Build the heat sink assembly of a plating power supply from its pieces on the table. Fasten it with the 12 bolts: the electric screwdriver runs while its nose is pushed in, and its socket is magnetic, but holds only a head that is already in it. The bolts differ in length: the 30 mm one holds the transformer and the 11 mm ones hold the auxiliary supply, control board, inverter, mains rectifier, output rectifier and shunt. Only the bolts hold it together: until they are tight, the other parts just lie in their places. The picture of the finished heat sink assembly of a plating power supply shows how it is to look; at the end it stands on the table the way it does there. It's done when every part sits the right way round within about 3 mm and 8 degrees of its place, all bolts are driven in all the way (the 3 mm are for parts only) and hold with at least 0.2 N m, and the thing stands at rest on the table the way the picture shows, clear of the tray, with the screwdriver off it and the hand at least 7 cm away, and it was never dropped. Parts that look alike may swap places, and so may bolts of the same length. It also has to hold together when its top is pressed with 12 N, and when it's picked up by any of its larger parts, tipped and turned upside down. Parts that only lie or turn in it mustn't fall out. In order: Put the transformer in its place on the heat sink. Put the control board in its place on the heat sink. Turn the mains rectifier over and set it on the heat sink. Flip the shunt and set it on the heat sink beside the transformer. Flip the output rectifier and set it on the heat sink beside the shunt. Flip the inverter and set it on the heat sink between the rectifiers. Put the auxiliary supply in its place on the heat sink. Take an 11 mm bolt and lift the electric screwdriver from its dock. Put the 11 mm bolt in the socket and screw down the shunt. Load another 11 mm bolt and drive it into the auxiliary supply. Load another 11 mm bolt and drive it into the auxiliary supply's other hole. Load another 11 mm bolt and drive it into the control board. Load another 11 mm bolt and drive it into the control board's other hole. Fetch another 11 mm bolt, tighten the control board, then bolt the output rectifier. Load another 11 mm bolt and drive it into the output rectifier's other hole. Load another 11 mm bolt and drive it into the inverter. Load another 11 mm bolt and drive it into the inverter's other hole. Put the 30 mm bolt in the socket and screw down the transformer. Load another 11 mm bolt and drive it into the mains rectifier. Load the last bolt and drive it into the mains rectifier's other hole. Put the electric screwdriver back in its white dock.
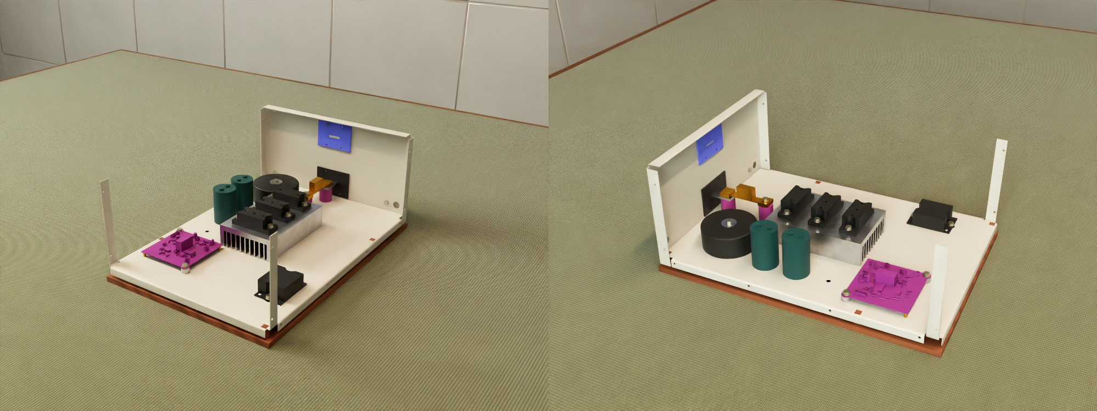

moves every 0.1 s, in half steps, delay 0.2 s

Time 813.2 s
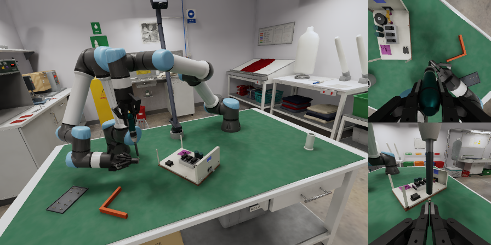C522 R428622433597519512512500401002 L430571433500600500436500423030

L502514499
R500498500 L500510500
L498506501
L498502501
L500500500
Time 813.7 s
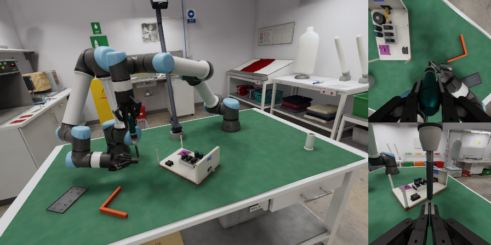C522 R428621433597519512512500401002 L431574433500600500436500423030

hold
L502502499
L500502500
L500502500
hold
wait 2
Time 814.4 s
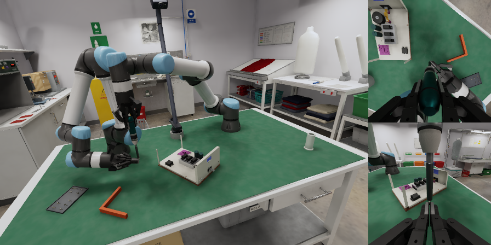C522 R428622433597519512512500401002 L430574433500600500436500423030

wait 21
L500500500
L500498500
L500498500500508500500
L500500500500520500500
L500500500500528500500
L501500502500528500500
L500500503500528500500
L498500501500528500500
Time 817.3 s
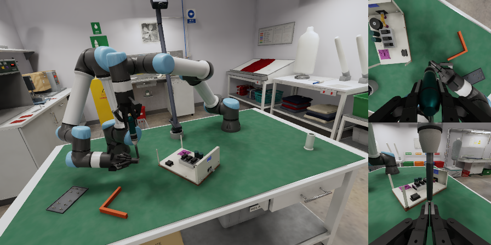C522 R428622433597519512512500401002 L430574433500600500426500432030

L499500498500520500500
L502498499
L502498499500510500500
L501500502500520500500
L498500501500526500500
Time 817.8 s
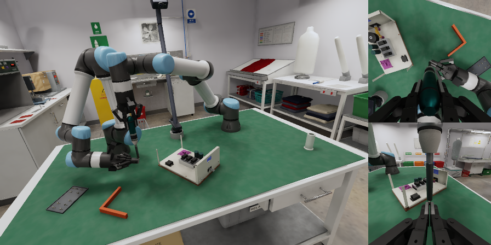C522 R428622433597519512512500401002 L431574433500600500415500448030

L498500501500528500500
L500498500500528500500
L502498499500528500500
L502498499500528500500
L500498500500528500500
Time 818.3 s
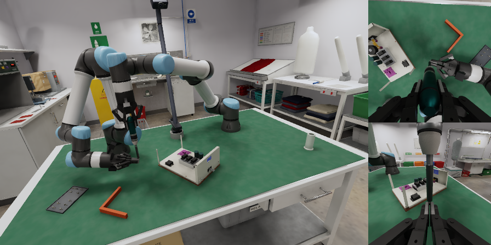C522 R428621433597519512512500401002 L430574433500600500405500469030

L498498501500528500500
L498498501500528500500
L500498500500528500500
L502498499500528500500
L502498499500528500500
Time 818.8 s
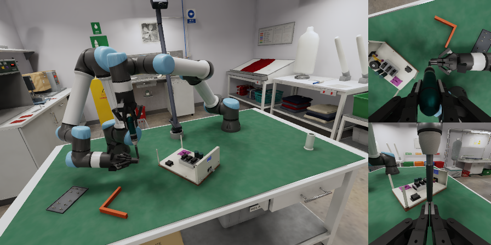C522 R428621433597519512512500401002 L430574433500600500400500496030

L501498502500528500500
L501498502500528500500
L498498501500528500500
L499498498500528500500
L500498500500526500500
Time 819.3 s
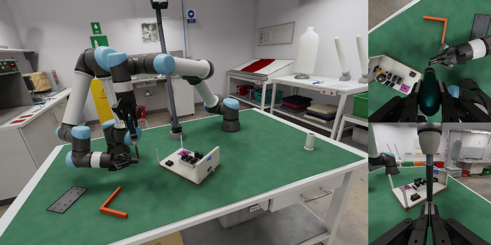C522 R428621433597519512512500401002 L431574433500600500403500523030

L502498499501518502500
L501498502
L498498501500496500500
L498498501500488500500
L500500500500484500500
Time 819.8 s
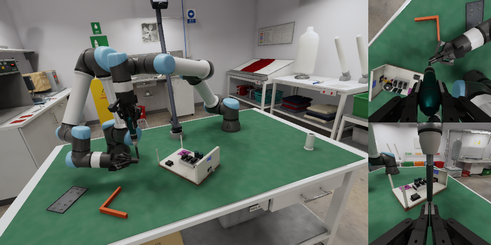C522 R428621433597519512512500401002 L431574433500600500409500540030

L500500500500484500500
L500500500500484500500
L500500500500484500500
L500500500500494500500
L500500500500504500500
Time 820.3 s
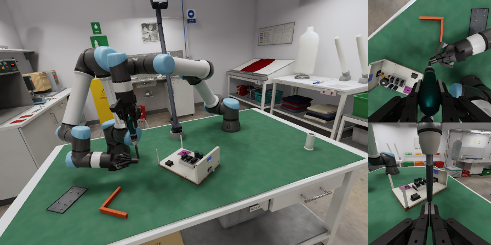C522 R428622433597519512512500401002 L431574433500600500404500528030

L500500500500506500500
hold
hold
hold
hold
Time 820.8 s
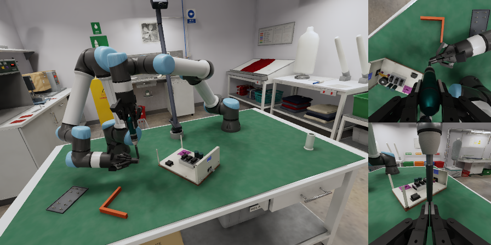C522 R428622433597519512512500401002 L431575433500600500404500527030

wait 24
R500500500502500499511
hold
hold
hold
hold
hold
hold
hold
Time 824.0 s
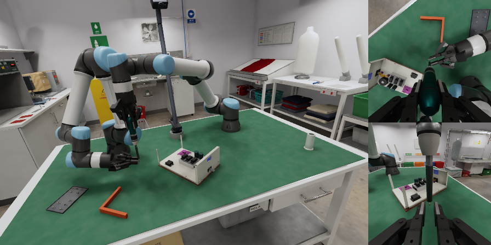C522 R428622433598519512512500401017 L431575433500600500404500527030

hold
R483498499 L500488500
R462496496 L500476500
R440498489501500510500 L505474503
R423502485503500521492 L511484509
R422506483504502529500 L521494518
R429510482506502534500 L535504528
R437512483507502536500 L547514539
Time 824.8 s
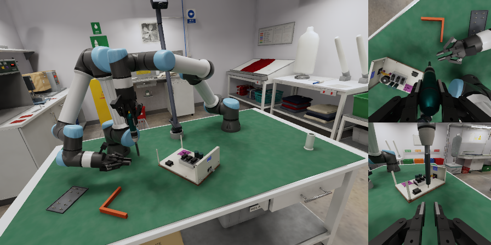C522 R416621431596526512512502401014 L432571434500600500404500527030

R440512483506504537500 L554522543
R442512482504506539500 L555524545500500500500
R445510482503506537500 L555524545
R446510483503506537500 L556528546
R446512483504506539500 L553532546
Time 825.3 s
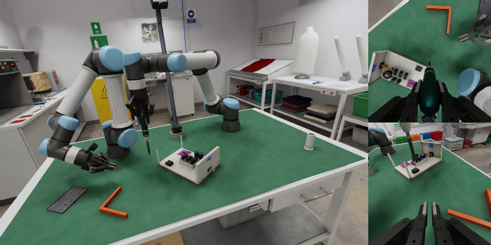C522 R398624426583554510505510401008 L444575444500600500404500527030

R447512485504508539500 L548534540
R446510483502508538500 L543536534
R446510483502510538500 L531540526
R446510483500510537500 L516538515
R446512483500510537500 L508534506
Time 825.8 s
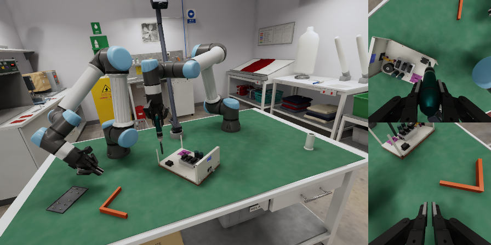C522 R383627422561579508495514401008 L458585456500600499404500527030

R446512483500510537500 L504530502
R446512483499510538500 L500526500
R445514482497510540500 L500520500
R446518483497510537500 L500512500
R447520485497512537500 L500506500
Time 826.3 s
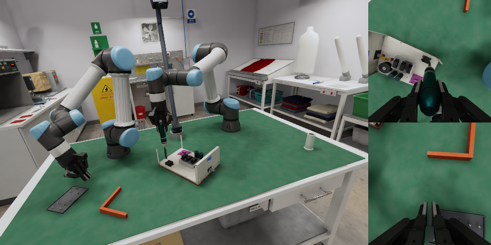C522 R368631418533594504481511402008 L460595458500600500404500527030

R450526485498510534500 L498504501
R460532487495508528500
R475534493497506518500
R489532496498502510500
R499526498
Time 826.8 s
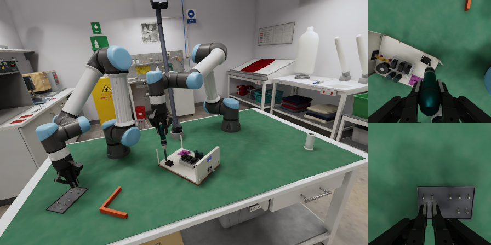C522 R355637414504600501471502404008 L460597458500600500404500527030

R500520500
R500510500
hold
hold
hold
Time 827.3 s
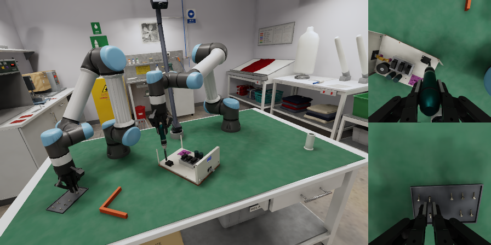C522 R353643414500600500470500405008 L460597458500600500404500527030

hold
hold
hold
hold
hold
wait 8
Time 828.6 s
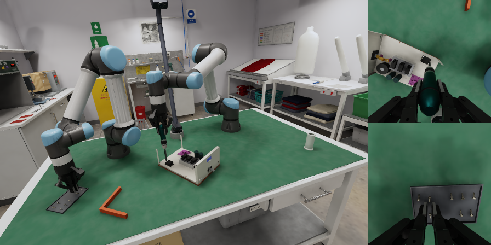C522 R353643414500600500470500405008 L460597458500600500404500527030

hold
hold
hold
hold
hold
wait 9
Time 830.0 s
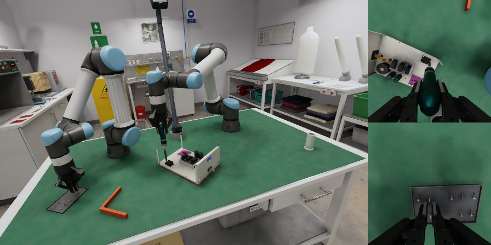C522 R353643414500600500470500405008 L460597458500600500404500527030

hold
hold
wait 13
R500502500 L500500500
R502508499500502500500 L500502500
R502512499500504500500 L500506500
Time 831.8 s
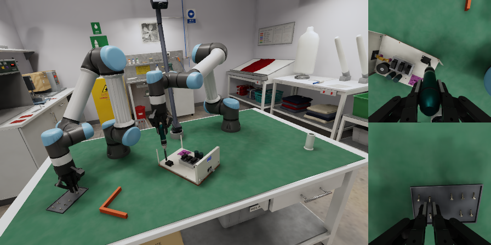C522 R353643414500600500470500405008 L460597458500600500404500527030

R501512502 L500506500
R498508501 L500504500
R500504500 L500502500
R500502500 L500502500
R500502500 L500502500
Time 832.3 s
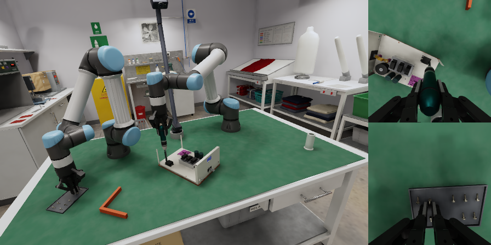C522 R353646414500600500468500405008 L460599458500600500404500527030

R500502500500500500495 L500502500
L502504499
hold
L502502499
hold
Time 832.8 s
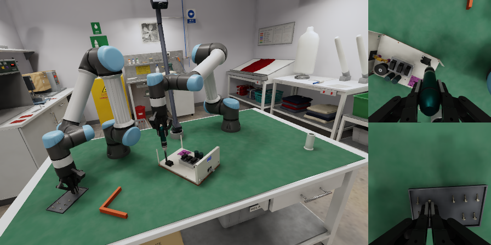C522 R353646414500600500468500405002 L460600458500600500404500527030

hold
R500500500 L501500502
R500492500 L500500503
R500484500 L497500503
R500480500
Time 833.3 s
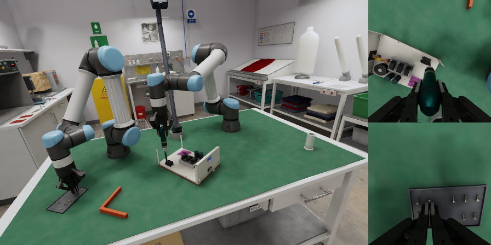C522 R353646414500600500468500405002 L461600458500600500404500527030

R500484500 L497500497
R500490500 L502500496
hold
hold
L500500503
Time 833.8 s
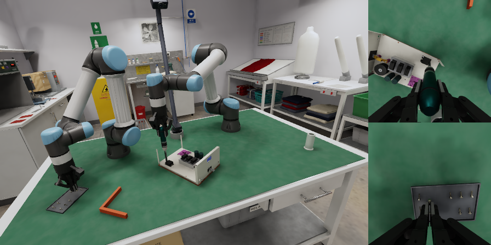C522 R353642414500600500468500405002 L460600457500600500404500527030

hold
hold
hold
hold
hold
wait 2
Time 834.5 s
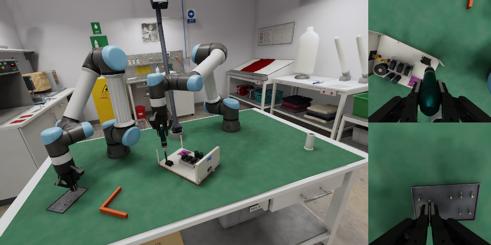C522 R353642414500600500468500405002 L460600458500600500404500527030

hold
hold
hold
hold
hold
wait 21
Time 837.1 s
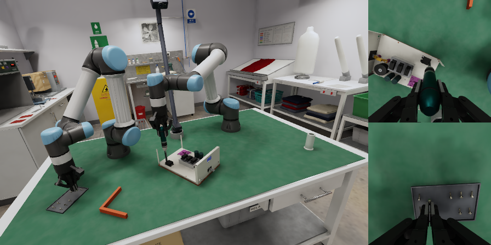C522 R353642414500600500468500405002 L460600458500600500404500527030

hold
hold
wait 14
R500490500 L500504500
R504476502500500497500 L500506500
R513470502501498492500 L500508500
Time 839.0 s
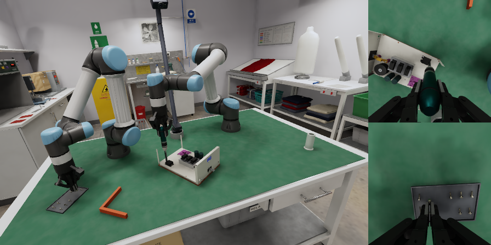C522 R353642414500600500468500405002 L460600458500600500404500527030

R521470506502496487500 L500510500
R532474509503494482500
R539476511503492476500
R543480513502490472500 L500508500
R545484512502492472500
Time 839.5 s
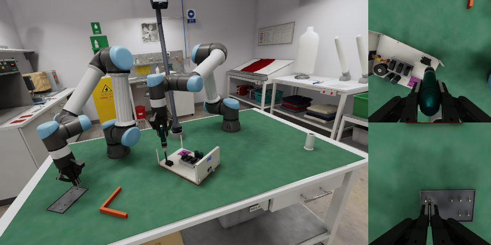C522 R359634415511599501472505404002 L460601458500600500404500527030

R545486512502492472500
R542488511502492472500
R542490511502492472500
R543492513500492473500 L500508500
R543492513499492472500
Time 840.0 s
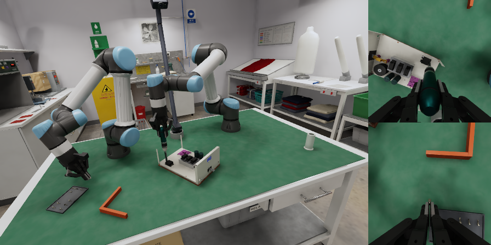C522 R371630419536593504482512402002 L460601458500600500404500527030

R545492512501492470500
R542492511499492472500 L500508500
R543492513499492472500
R543492513499494472500
R543492513499494472500
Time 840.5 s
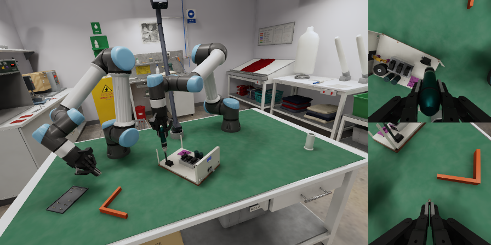C522 R383627422557582507492514401002 L460601458500600500404500527030

R543492513499494472500 L500508500
R543492510496494471500
R543492510496494471500
R542492511498494473500
R543490513496494471500 L500508500
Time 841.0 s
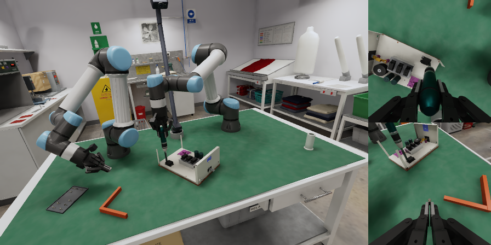C522 R395625425576564509501512401002 L460601458500600500404500527030

R543490513496496471500
R543492513496496471500
R546492513496496471500
R549492513496496471500 L500508500
R549492513496498471500
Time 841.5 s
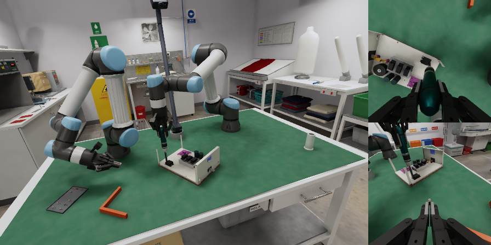C522 R407623428589543511509507401002 L460601458500600500404500527030

R550494512496498474500
R550496512496498477500
R546498510497498481500
R538500507498500489500 L500508500
R528502505
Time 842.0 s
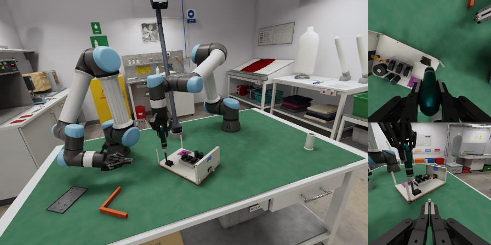C522 R421621432597522512513501401002 L460602458500600500404500527030

R520504504
R514504504
R510502502 L500508500
R506502500
hold
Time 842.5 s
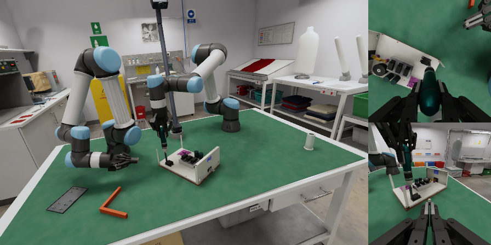C522 R427621433597519512512500401002 L460602458500600500404500526030

R500500500
hold
hold
hold
hold
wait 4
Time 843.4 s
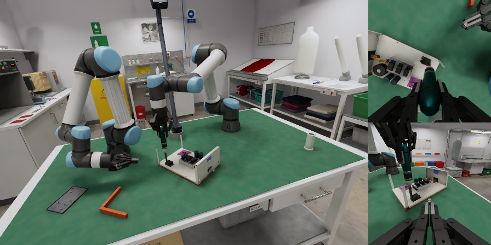C522 R428622433597519512512500401002 L460602458500600500404500527030

hold
hold
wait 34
L500504500
L500486500
L500468500
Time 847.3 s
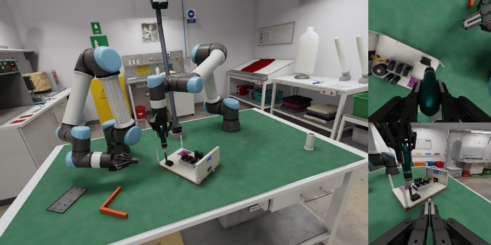C522 R428622433597519512512500401002 L460602458500600500404500527030

L495450494500494500500
L487440488500484500500
L477444483500476500500
L471452475500468500500
L468460472500464500500
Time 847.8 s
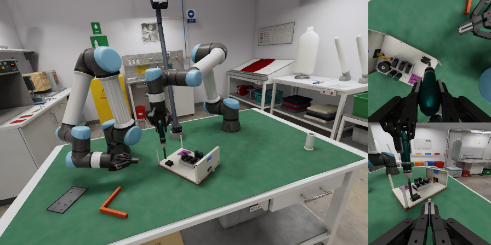C522 R428622433597519512512500401002 L459592457500600500402500522030

L468464472500464500500
L466466474498466501500
L466468474498466501500
L468470475501464502500
L469474474501464502500
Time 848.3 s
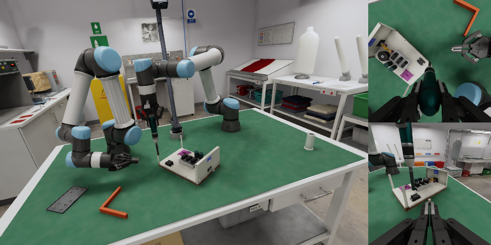C522 R428622433597519512512500401002 L451582450500600500401500490030

L468474472500464500500
L468474472500464500500
L468474472500464500500
L468474472498464501500
L468476475500464500500
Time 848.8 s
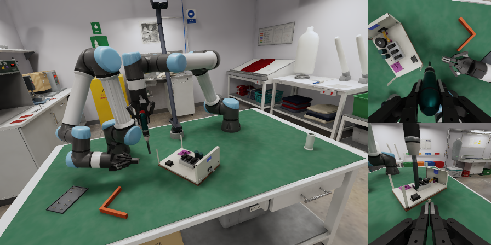C522 R428622433597519512512500401002 L442574442500600500410500457030

L469478474500466500500
L472484477500470500500
L476490481500474500500
L484500488500482500500
L491508492500490500500
